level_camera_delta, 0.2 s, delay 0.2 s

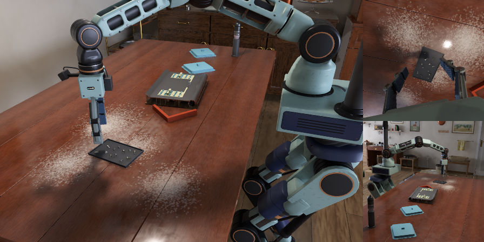R -244 457 763, -1 100 0, -13 0 99, 100. Base. Camera 554, 0 49 87, 100 0 0

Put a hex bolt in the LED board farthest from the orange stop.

R503498505500463500449 B500500500
